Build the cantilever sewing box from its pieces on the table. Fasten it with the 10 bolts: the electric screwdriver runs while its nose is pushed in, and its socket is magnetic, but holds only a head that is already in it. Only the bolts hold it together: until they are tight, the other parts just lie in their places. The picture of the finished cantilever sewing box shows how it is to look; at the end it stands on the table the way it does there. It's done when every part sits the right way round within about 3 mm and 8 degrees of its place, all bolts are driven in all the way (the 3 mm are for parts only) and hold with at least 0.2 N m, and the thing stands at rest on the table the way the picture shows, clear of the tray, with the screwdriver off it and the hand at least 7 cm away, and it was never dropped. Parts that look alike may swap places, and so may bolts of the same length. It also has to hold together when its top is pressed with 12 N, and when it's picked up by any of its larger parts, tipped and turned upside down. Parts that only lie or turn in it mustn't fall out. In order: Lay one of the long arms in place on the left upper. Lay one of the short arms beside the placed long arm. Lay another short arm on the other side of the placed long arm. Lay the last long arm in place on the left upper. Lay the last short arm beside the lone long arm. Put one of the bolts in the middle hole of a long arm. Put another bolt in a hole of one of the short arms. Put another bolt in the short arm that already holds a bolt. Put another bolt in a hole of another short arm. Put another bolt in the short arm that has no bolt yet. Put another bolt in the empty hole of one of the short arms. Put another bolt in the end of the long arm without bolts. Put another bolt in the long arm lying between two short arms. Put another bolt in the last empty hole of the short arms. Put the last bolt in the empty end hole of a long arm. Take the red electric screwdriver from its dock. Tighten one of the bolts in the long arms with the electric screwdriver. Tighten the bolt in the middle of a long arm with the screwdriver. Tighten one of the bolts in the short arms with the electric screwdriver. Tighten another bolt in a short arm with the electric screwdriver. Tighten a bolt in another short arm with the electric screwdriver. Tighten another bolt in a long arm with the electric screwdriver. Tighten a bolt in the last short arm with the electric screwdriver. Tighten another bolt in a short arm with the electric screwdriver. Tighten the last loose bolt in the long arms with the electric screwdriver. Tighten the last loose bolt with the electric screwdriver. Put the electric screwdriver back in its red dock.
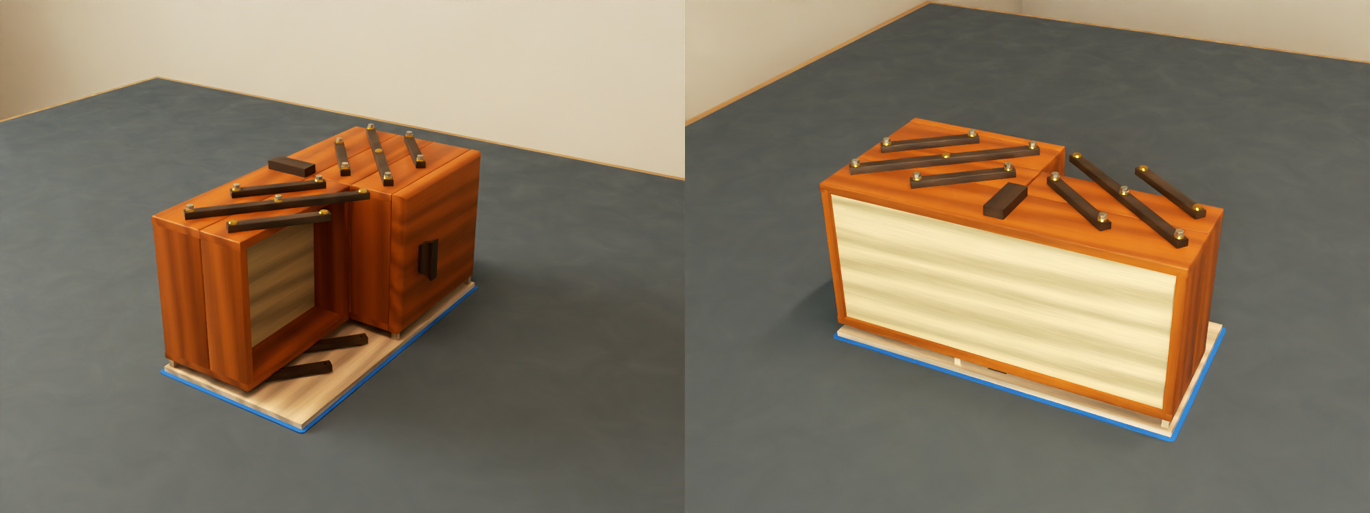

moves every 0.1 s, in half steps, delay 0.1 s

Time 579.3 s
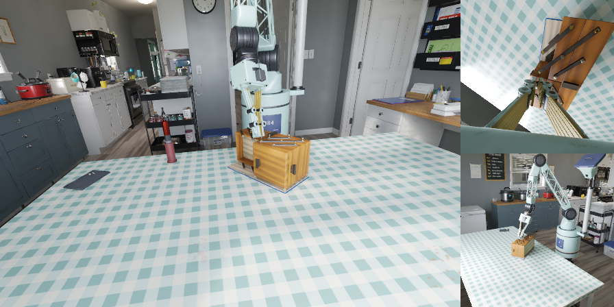C523 R525559440509592461574520564005e524365493

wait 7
R500502500
R500510500
R500514500
hold
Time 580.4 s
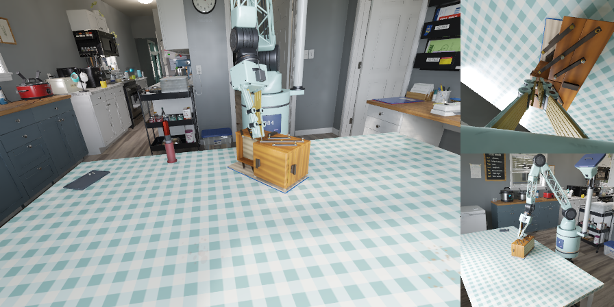C523 R525560440509592461574520564005e524366491

R500502500
hold
hold
hold
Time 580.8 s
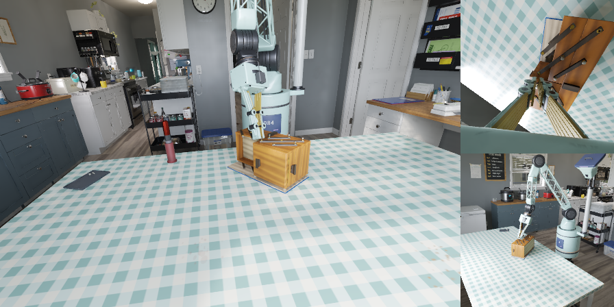C523 R525561440509592461574520564005e524367491

hold
hold
hold
R500502500
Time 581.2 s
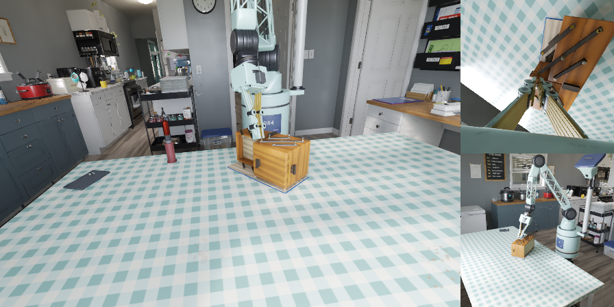C523 R525561440509592461574520564005e524367491

R500504500
R500504500
hold
R500500500500500500514
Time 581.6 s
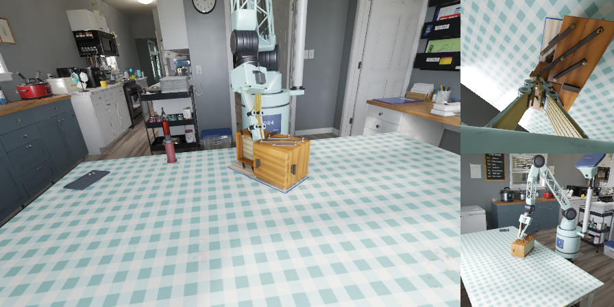C523 R525561440509591461574520564005e523367490

R500500500500500500507
hold
hold
hold
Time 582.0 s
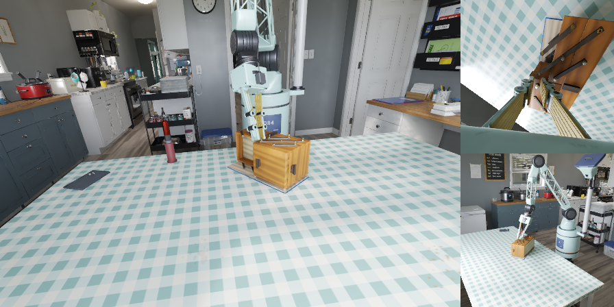C523 R525561440509592461574520564013e523367490

hold
hold
hold
hold
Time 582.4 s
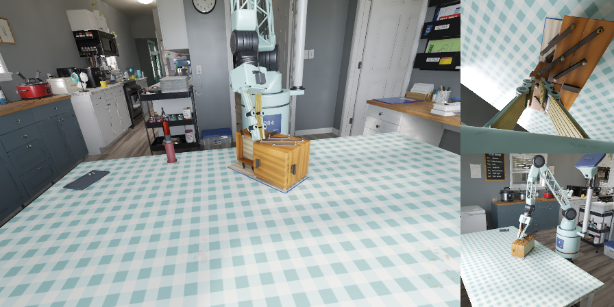C523 R525561440509592461574520564013e523367490

hold
hold
hold
hold
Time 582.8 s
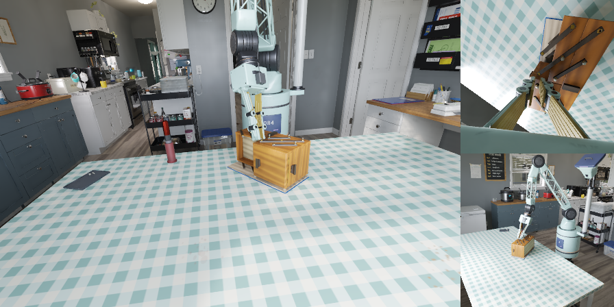C523 R525561440509592461574520564013e523367490

hold
hold
hold
hold
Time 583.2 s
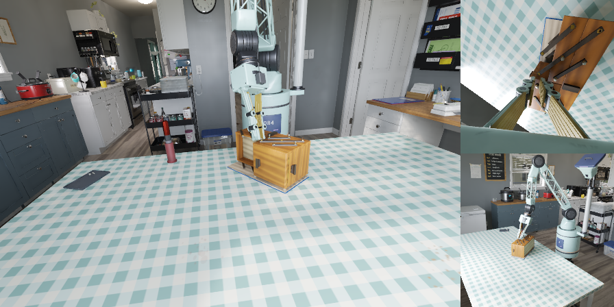C523 R525561440509591461574520564013e523367490

hold
hold
hold
hold
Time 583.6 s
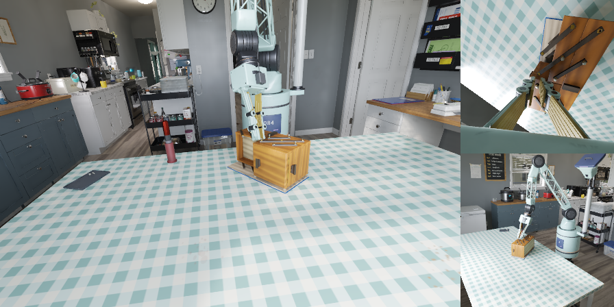C523 R525561440509591461574520564013e523367490

hold
hold
hold
hold
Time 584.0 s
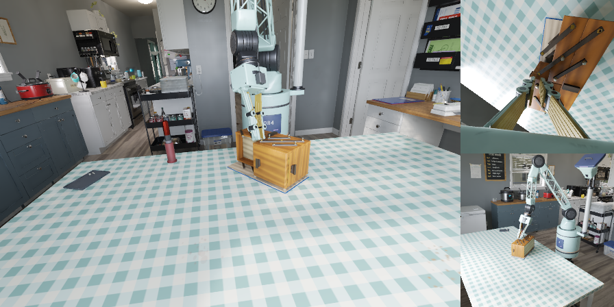C523 R525561440509591461574520564013e523367490

hold
hold
hold
hold
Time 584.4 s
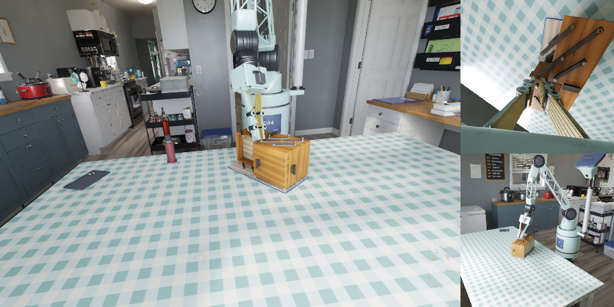C523 R525561440509591461574520564013e523367490

hold
hold
hold
hold
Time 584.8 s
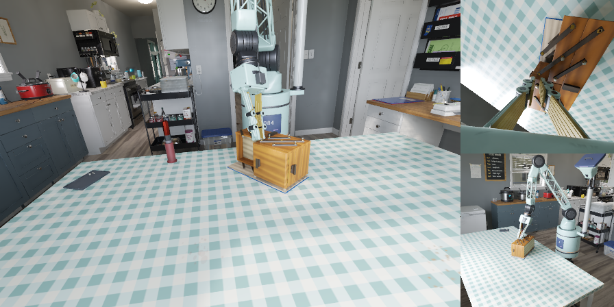C523 R525561440509592461574520564013e523367490

hold
hold
hold
hold
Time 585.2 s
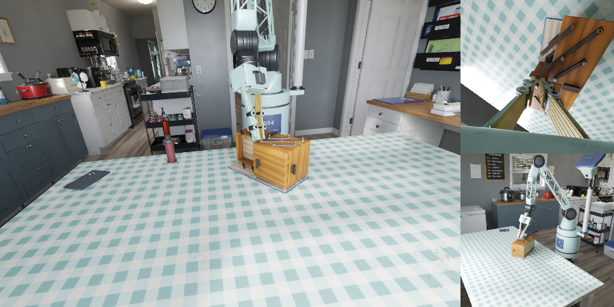C523 R525561440509591461574520564013e523367490

hold
hold
hold
hold
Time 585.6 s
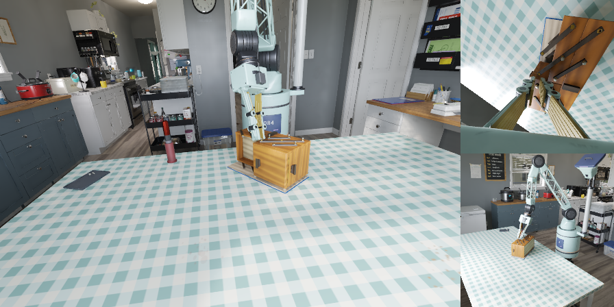C523 R525561440509591461574520564013e523367490

hold
hold
hold
hold
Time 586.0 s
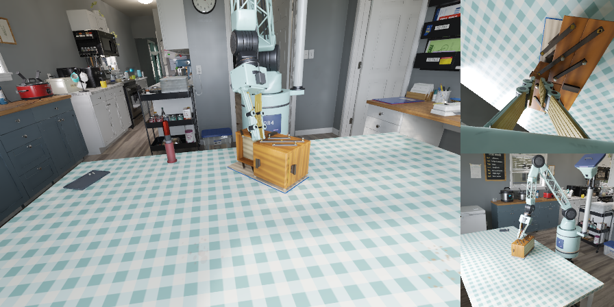C523 R525561440509591461574520564013e523367490

hold
hold
hold
hold
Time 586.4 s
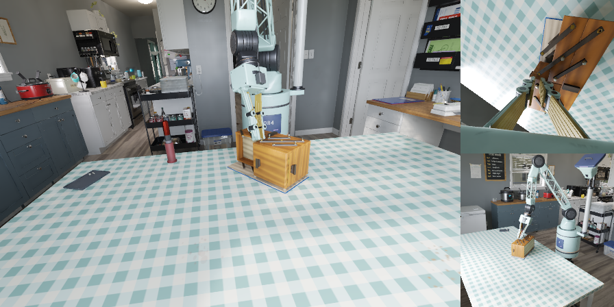C523 R525561440509591461574520564013e523367490

hold
hold
hold
hold
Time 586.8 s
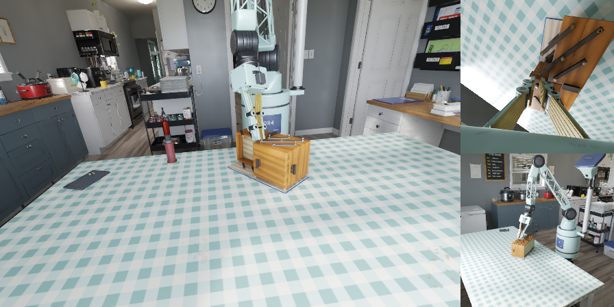C523 R525561440509591461574520564013e523367490

hold
hold
hold
hold
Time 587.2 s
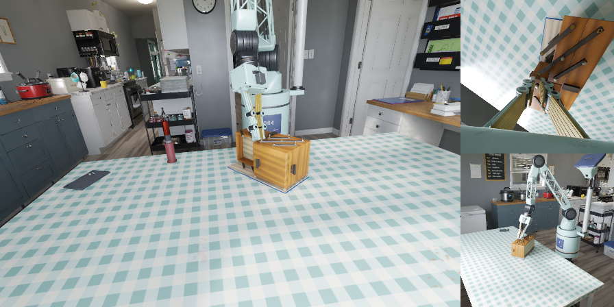C523 R525561440509591461574520564013e523367490

hold
hold
hold
hold
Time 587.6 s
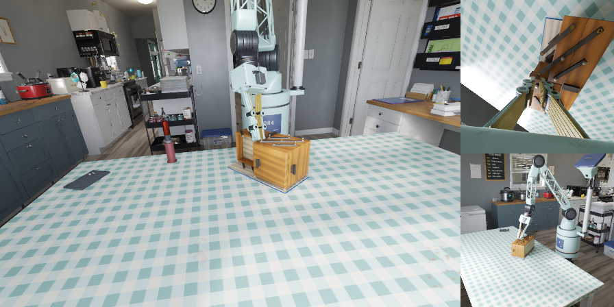C523 R525561440509591461574520564013e523367490

hold
hold
hold
hold
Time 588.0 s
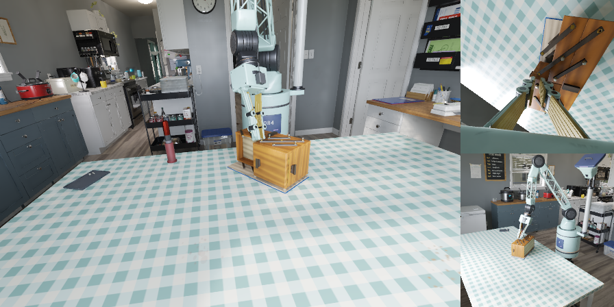C523 R525561440509591461574520564013e523367490

hold
hold
hold
hold
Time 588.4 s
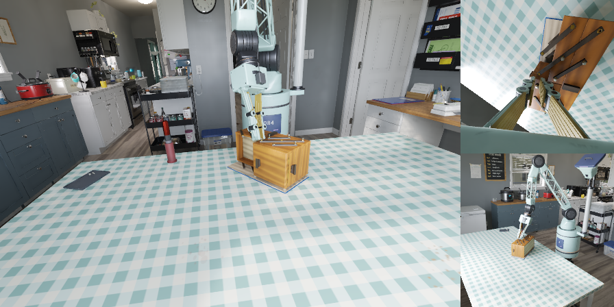C523 R525561440509592461574520564013e523367490

hold
hold
hold
hold
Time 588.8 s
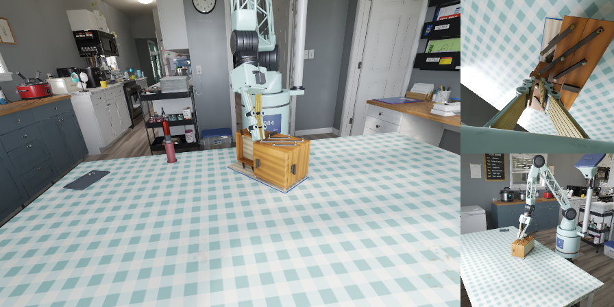C523 R525561440509591461574520564013e523367490

hold
R500496500
R500488500
R494480501
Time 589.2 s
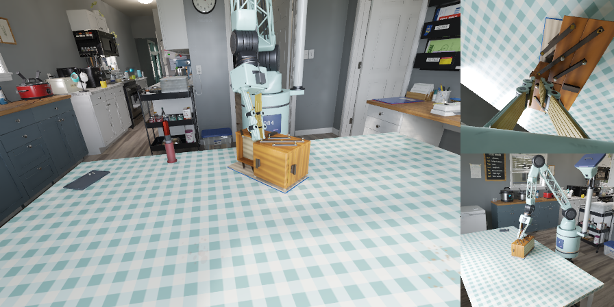C523 R525561440509591461574520564013e524366492

R484476501497500500500
R458482504496498499500
R434490510496494499500
R413498512494492501500
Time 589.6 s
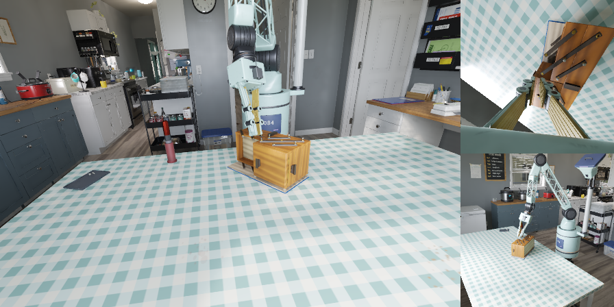C523 R519556440509591459573522565013e518364498

R404502515493490503500
R398506513492488504500
R396506512492488504508
R398506513494486505500
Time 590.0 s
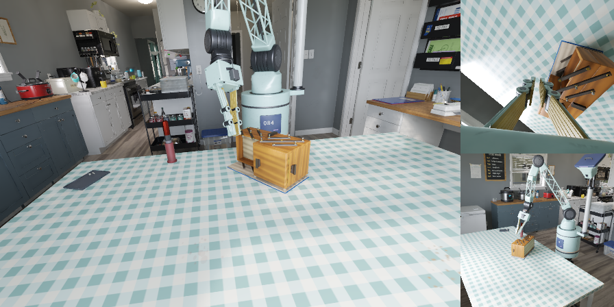C523 R497557443512588455567526570013e499367503

R396508512493484507500
R396508512493484507500
R395508514493484507500
R396508512493482510500
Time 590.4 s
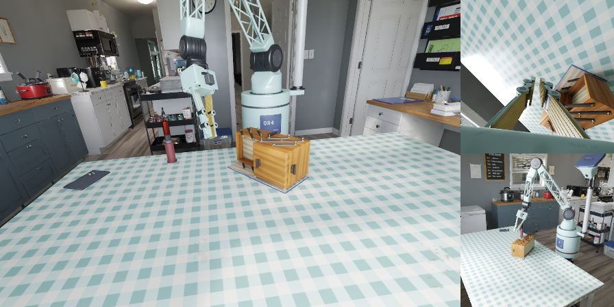C523 R472559447516586451554533577013e481372510

R396512512492480511515
R396512512494478513500
R394512511494476513500
R397512511495476514500
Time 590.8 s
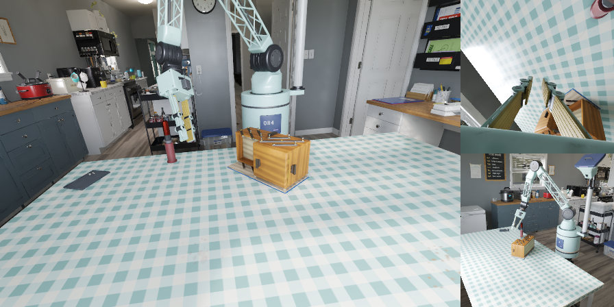C523 R449562450520585450537541584028e466379516

R396514512497476515500
R398514513497474515500
R395514514497472518512
R396516512499470519500
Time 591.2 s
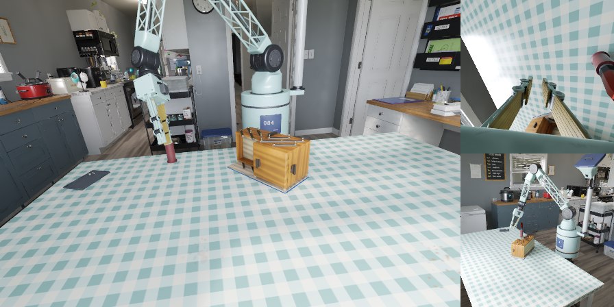C523 R429565452522585452517545588028e453387520

R396518512501470520500
R397518511503468520500
R399518512505468521500
R397518511507468522500
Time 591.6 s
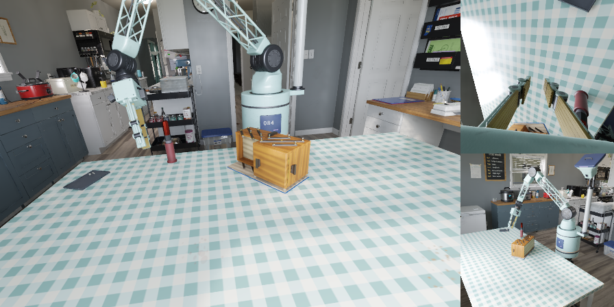C523 R403569456523589460484544588040e444396521

R396520512508468523500
R397520511510468524500
R398520509511466522500
R398522509513466524500
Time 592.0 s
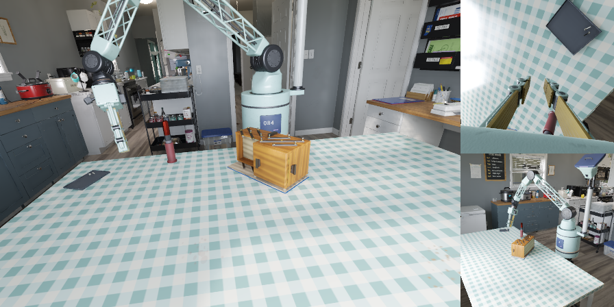C523 R383573459520593470459536584040e436406520

R397526508514468525500
R399528507517468524500
R401530509520468524500
R404536508520470524500
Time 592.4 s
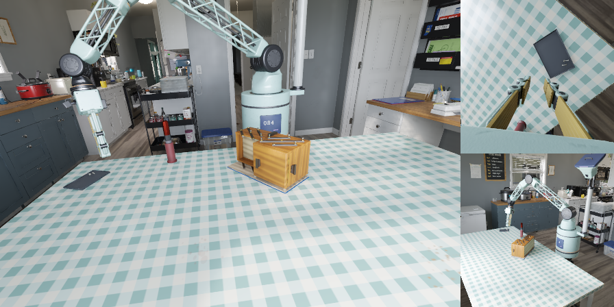C523 R360578462512598485434520572040e429419515

R411542508521472522500
R436548504517478517500
R466546500511486512500
R486536500506494509500
